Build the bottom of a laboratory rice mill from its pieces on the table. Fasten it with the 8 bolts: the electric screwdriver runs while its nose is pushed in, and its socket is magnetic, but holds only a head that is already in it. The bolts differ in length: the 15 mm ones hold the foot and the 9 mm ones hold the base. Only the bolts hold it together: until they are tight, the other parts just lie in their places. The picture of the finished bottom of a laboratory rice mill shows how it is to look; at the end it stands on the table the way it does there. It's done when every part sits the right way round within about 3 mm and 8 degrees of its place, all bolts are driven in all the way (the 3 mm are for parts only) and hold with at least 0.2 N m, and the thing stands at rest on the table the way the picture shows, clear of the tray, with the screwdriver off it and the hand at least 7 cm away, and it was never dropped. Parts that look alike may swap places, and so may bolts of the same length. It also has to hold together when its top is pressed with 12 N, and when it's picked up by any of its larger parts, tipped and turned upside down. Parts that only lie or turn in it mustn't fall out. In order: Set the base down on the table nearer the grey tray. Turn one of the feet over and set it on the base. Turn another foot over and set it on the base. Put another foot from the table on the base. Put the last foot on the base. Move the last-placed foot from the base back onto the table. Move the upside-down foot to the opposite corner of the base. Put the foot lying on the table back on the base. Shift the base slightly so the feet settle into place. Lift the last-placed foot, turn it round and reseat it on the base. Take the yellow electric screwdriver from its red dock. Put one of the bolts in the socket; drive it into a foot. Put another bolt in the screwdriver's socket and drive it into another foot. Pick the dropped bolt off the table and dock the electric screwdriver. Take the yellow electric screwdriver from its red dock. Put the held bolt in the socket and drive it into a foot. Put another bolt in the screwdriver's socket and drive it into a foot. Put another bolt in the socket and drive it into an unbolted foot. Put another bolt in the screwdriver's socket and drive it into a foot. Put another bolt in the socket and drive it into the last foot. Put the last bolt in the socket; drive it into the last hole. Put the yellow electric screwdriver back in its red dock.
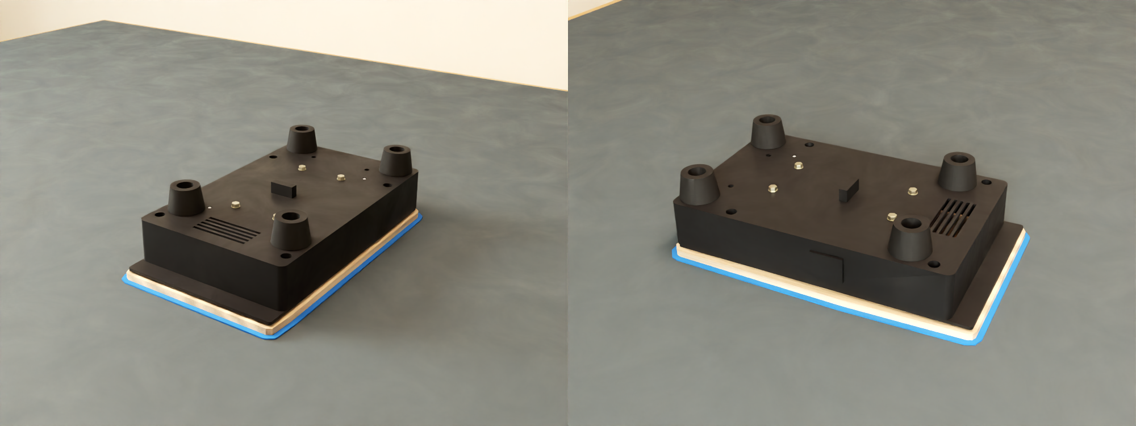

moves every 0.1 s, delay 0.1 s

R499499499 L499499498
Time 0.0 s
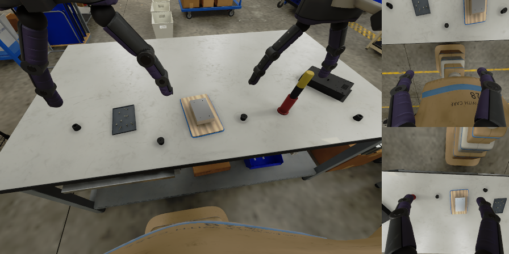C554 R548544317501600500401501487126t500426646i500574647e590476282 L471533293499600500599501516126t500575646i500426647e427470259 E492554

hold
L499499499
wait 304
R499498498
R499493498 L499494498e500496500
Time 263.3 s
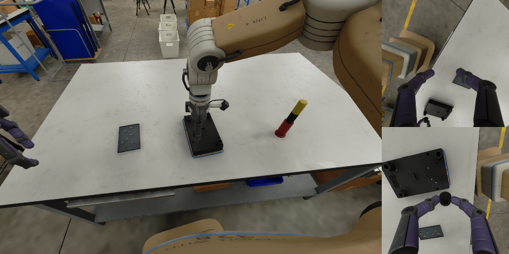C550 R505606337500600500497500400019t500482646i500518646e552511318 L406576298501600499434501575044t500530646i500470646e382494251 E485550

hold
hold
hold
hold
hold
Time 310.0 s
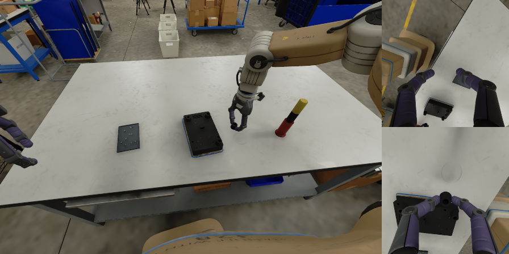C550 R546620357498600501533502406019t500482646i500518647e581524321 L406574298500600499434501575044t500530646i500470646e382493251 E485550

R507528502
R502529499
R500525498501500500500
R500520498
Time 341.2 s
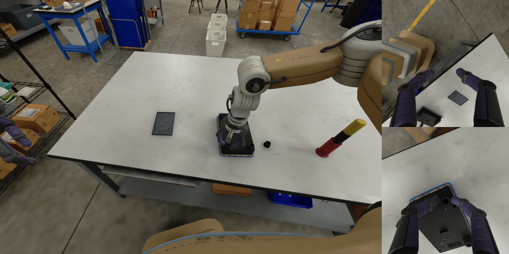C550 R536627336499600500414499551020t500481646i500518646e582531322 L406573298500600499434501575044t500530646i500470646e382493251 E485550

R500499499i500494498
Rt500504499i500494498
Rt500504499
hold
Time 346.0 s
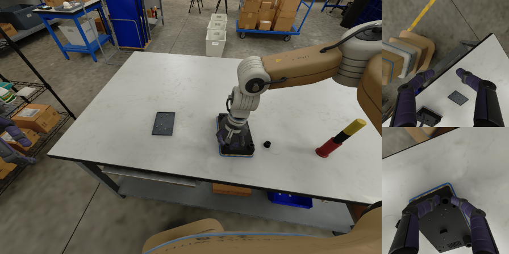C550 R536627336499600500414499551017t500483646i500517646e582531322 L406573298500600499434501575044t500530646i500470646e382493251 E485550

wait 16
Rt500502499i500496499
Rt500501500i500499500
Rt500498500i500502500
Ri500502500
hold
hold
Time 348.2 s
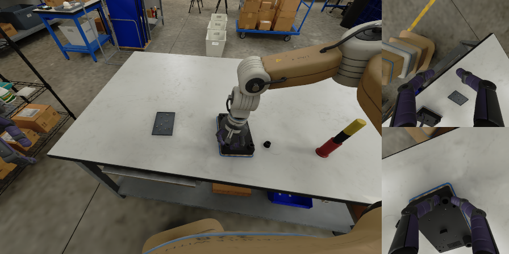C550 R536627336499600500414499551021t500481646i500518647e582531322 L406573298500600499434501575044t500530646i500470646e382493251 E485550

Rt500490500i500510500
R501498499t500489500i500511500
hold
Ri500505500
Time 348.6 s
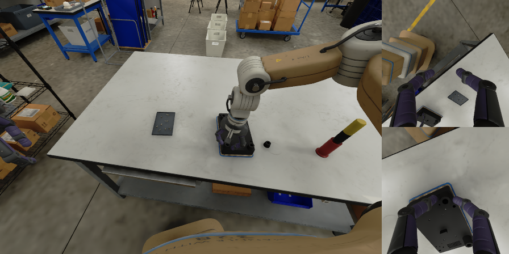C550 R536627336499600500414499551036t500473646i500525647e582531322 L406573298500600499434501575044t500530646i500470646e382493251 E485550

hold
hold
R500497499
R500492499
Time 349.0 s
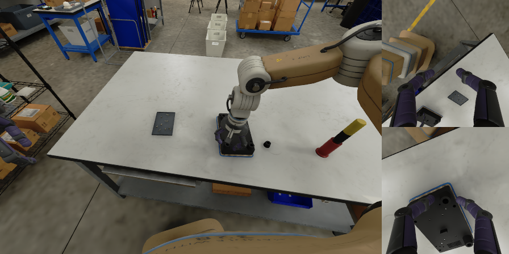C550 R536626336499600500414499551043t500470646i500530647e582531322 L406573298500600499434501575044t500530646i500470646e382493251 E485550

R500486499
R501479499
R504477499t500498500i500502500
R509479501500501500500
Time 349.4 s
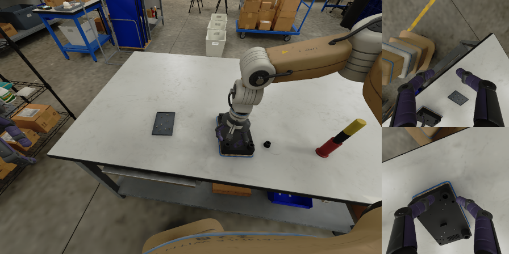C550 R536620336499600501414499551044t500470646i500530647e583528321 L406573298500600499434501575044t500530646i500470646e382493251 E485550

R518485502500502500500t500497500i500503500
R531493505500502500500i500502500
R540499507500503499500
R543502507500504499500
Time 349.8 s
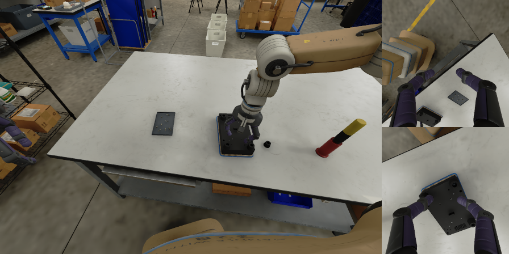C550 R546615338499600501415499553049t500467646i500533647e591525318 L406573298500600499434501575044t500530646i500470646e382493251 E485550

R544503508500504499500e526501488
R544504508500503499500
R544504509500503499500
R545504508500503499500
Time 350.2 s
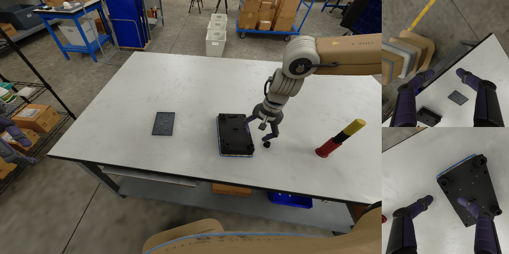C550 R565617342500600500418500558050t500467646i500533647e603526313 L406573298500600499434501575044t500530646i500470646e382493251 E485550

R543505507500504499500
R535508505
R524513503500502499500
R513518501
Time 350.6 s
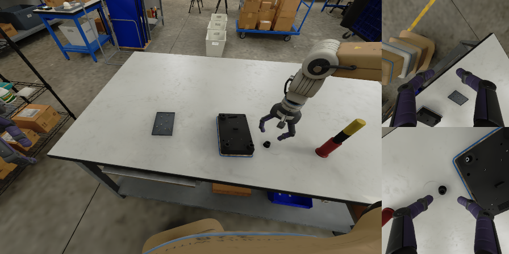C550 R581621345500600500421500561050t500467646i500533647e611529307 L406573298500600499434501575044t500530646i500470646e382493251 E485550

R505519500
R500514499e495504504
R499507499
R499501499
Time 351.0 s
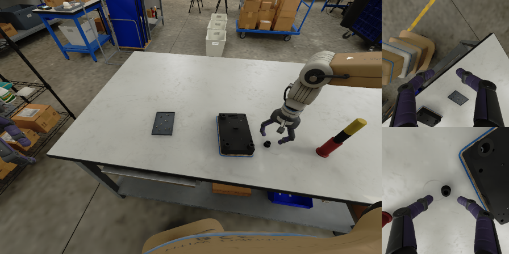C550 R584628345501600499421501562050t500467646i500533647e611530307 L406572298500600499434501575044t500530646i500470646e382492250 E485550

hold
hold
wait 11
R500499499
R499502498
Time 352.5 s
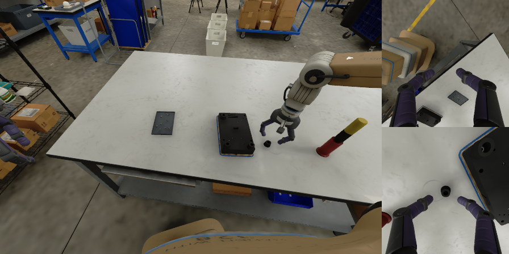C550 R584628345501600500421501562050t500467646i500533647e611531307 L406572298500600499434501575044t500530646i500470646e382492250 E485550

R499505498t500501500i500498500
R499508498t500505499i500492498
R499510498t500507499i500489498
R498511499t500509498i500487497
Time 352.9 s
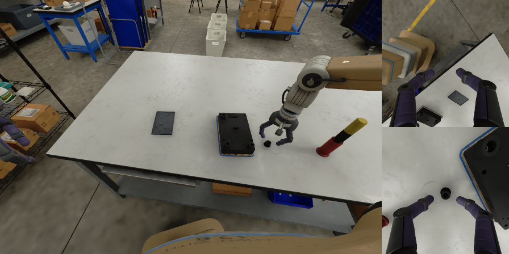C550 R583631345501600500421501562042t500469645i500528646e611532308 L406572298500600499434501575044t500530646i500470646e382492250 E485550

R498510499t500500501i500503501
R498508498
R499506499
R500505499i500503501
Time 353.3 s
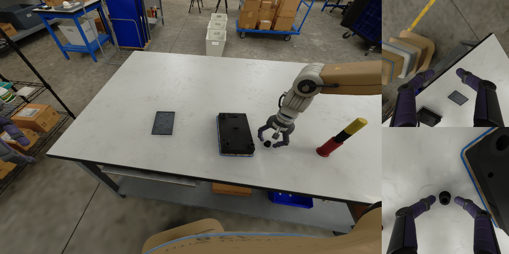C550 R583636345501600500421501562039t500472646i500527646e609534309 L406572298500600499434501575044t500530646i500470646e382492250 E485550

R501502499t500499500
R500500499
hold
hold
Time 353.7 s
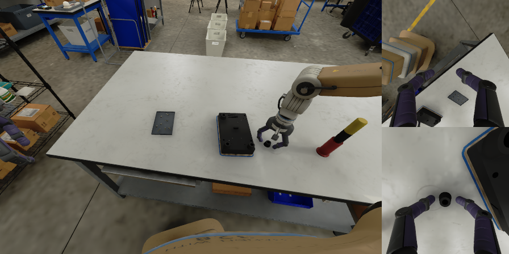C550 R583637345501600500421501562042t500470646i500529647e609536309 L406572298500600499434501575044t500530646i500470646e382492250 E485550

Rt500505500i500495500
hold
Rt500505500i500495500
Rt500505500i500495500
Rt500505500i500495500
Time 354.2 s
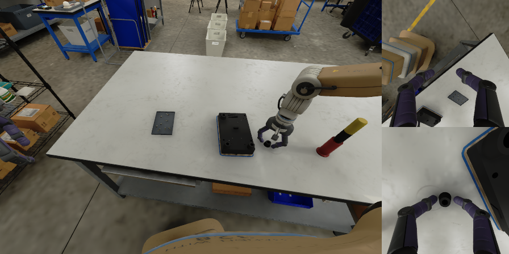C550 R583637345501600500421501562032t500476646i500524647e609536309 L406572298500600499434501575044t500530646i500470646e382492250 E485550

Rt500505500i500495500
Rt500505500i500495500
Rt500505500i500495500
Rt500502499i500496499
R500497499t500505498i500491497
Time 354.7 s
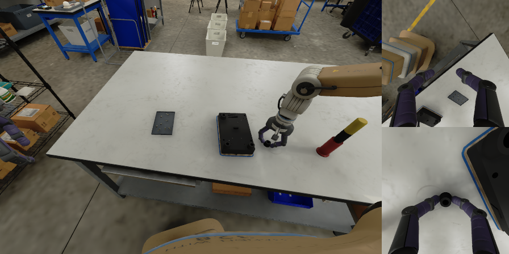C550 R583637345501600500421501562022t500481647i500520647e609536309 L406572298500600499434501575044t500530646i500470646e382492250 E485550

R500495499t500508496i500487494
R499491499t500509497i500487495
R499488498t500510496i500487495
R500484498t500510497
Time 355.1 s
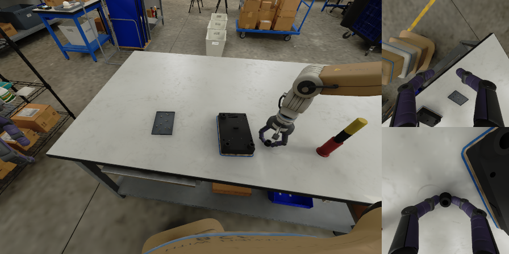C550 R583635345501600500421501562020t500482646i500518646e610535309 L406572298500600499434501575044t500530646i500470646e382492250 E485550

R500483499
R500489499
hold
hold
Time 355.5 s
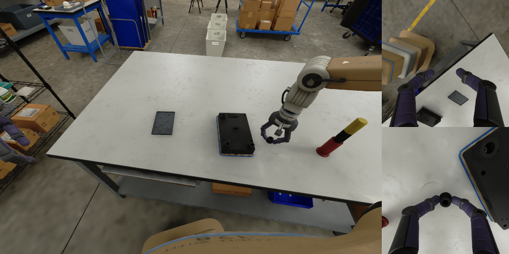C550 R583630345501600500421501562020t500482646i500518646e611532308 L406572298500600499434501575044t500530646i500470646e382492250 E485550

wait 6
Ri500487496
hold
hold
hold
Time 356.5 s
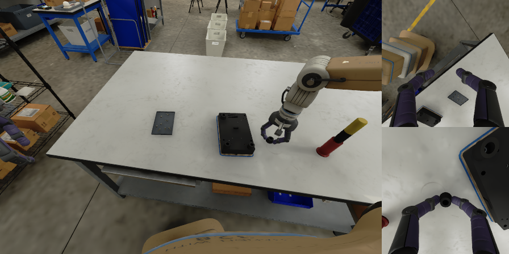C550 R583630345501600500421501562020t500482646i500519647e611532308 L406572298500600499434501575044t500530646i500470646e382492250 E485550

Ri500486495
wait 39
R499497499
R499493499
R499487499
R499480499
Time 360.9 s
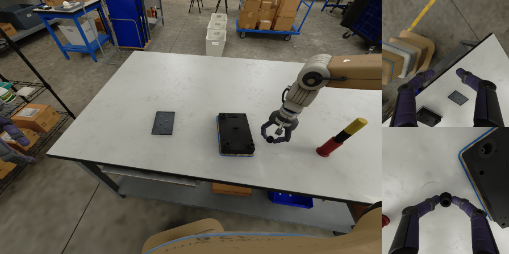C550 R583629345501600500421501562020t500482646i500519647e611532308 L406572298500600499434501575044t500530646i500470646e382492250 E485550

R497476502
R492478509
R485482517e479489514
R478486527
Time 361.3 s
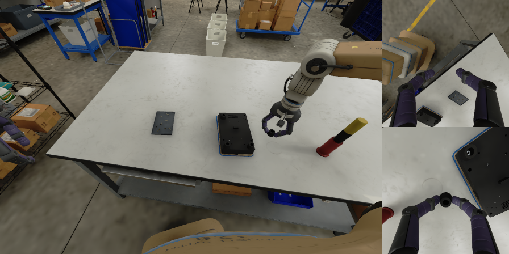C550 R580620348501600500421501562020t500482646i500519647e610528308 L406572298500600499434501575044t500530646i500470646e382492250 E485550

R473489534
R472491536500500499500
R472492537
R474496533501500499500
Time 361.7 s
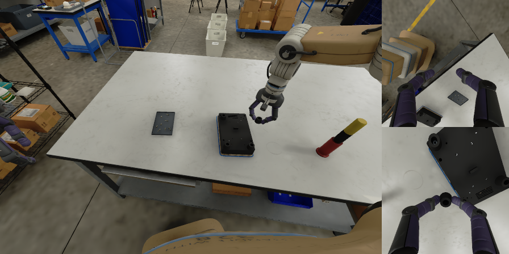C550 R569616363501600499421502562020t500482646i500519647e594526317 L406573298500600499434501575044t500530646i500470646e382492250 E485550

R478500527
R485505518
R493511509
R499514503
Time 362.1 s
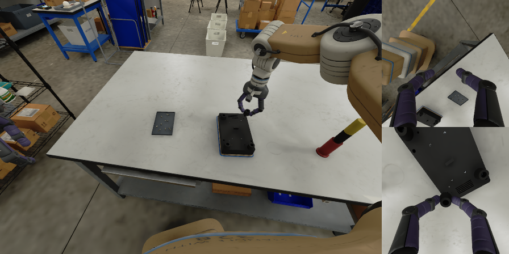C550 R562618373502600499421502562020t500482646i500519647e574530323 L406573298500600499434501575044t500530646i500470646e383492250 E485550

R501514500
R501511498
R500506498
R500502498
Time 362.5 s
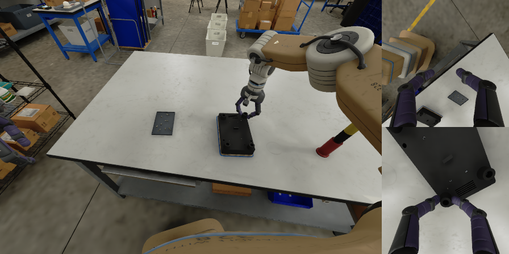C550 R561624374502600499421502562020t500482646i500519647e571535323 L406573298500600499434501575044t500530646i500470646e382492250 E485550

R500500498501500500500
R501499497
R501498497
hold
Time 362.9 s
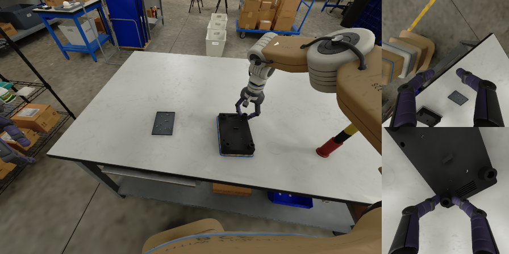C550 R562625374502600500421501562020t500482646i500519647e571536323 L406573298500600499434501575044t500530646i500470646e382492250 E485550

hold
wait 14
R500499498t500508497i500488496
R501501498500499501500t500507498i500490497
R501503497t500506498
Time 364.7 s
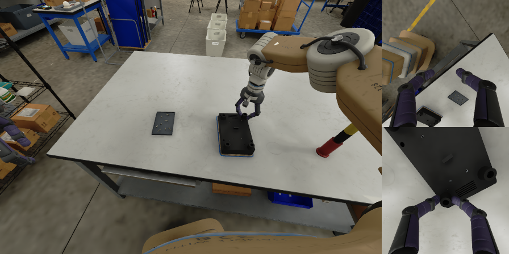C550 R561625374502600500421501562020t500482646i500519647e571535323 L406573298500600499434501575044t500530646i500470646e382492250 E485550

R501502497i500491497
R500501498t500506498i500492498
R500501497t500505498
R500501497
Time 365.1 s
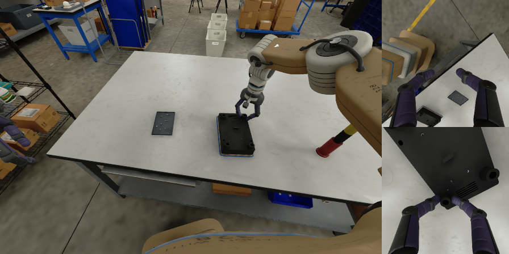C550 R561626374501600500421501561020t500482646i500519647e571537323 L406573298500600499434501575044t500530646i500470646e382492250 E485550

R500501497
R500498498i500492498
R500498497
hold
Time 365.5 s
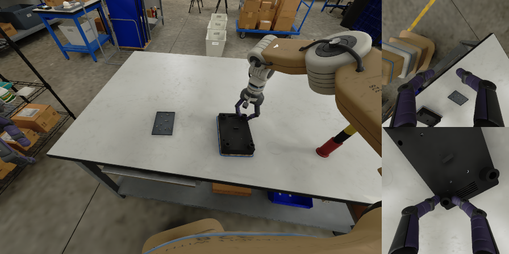C550 R561626375501600500421501561021t500482646i500519647e571537323 L406573298500600499434501575044t500530646i500470646e382492250 E485550

hold
hold
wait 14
Rt500504499
hold
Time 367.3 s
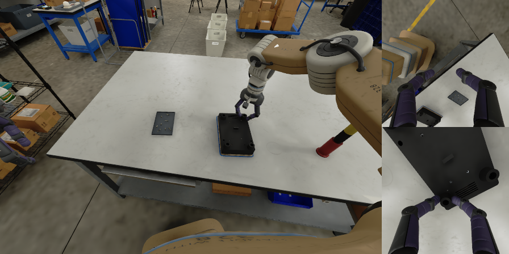C550 R561626374501600500421501561021t500482646i500519647e572537323 L406573298500600499434501575044t500530646i500470646e382492250 E485550

hold
Rt500505498
hold
R501499497500501500500
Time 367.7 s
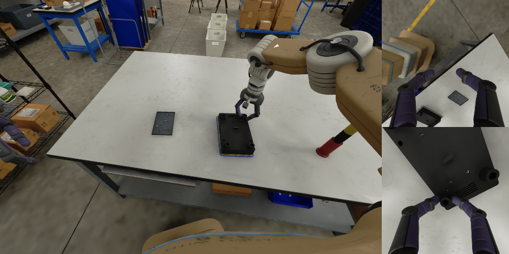C550 R561626374501600500421501561021t500482646i500519647e572537323 L406573298500600499434501575044t500530646i500470646e382492250 E485550

R500500496
R500499496500500500500
R501499497500498500500
hold
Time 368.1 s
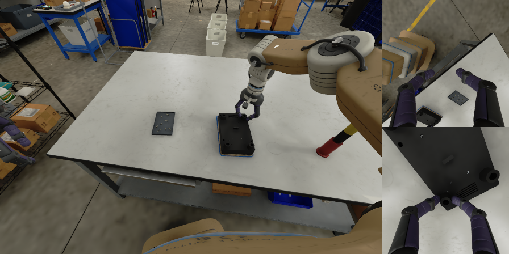C550 R561626374501600500421501561021t500482646i500519647e572537323 L406573298500600499434501575044t500530646i500470646e382492250 E485550

R501499498
R500500498500502500500
R500500498500503500500
R500499497500503500500
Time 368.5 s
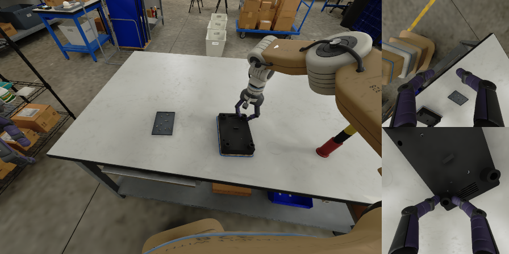C550 R561627374501600500421501562021t500482646i500519647e572537323 L406573298500600499434501575044t500530646i500470646e382492250 E485550

R500500497500501500500
R500500497500498500500
hold
R501499497t500505499
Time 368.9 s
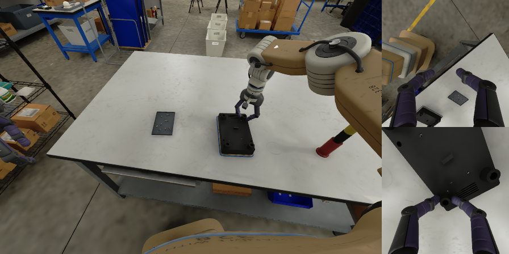C550 R561627374501600500421501562021t500482646i500519647e572537323 L406573298500600499434501575044t500530646i500470646e382492250 E485550

hold
hold
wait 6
Re488517500
hold
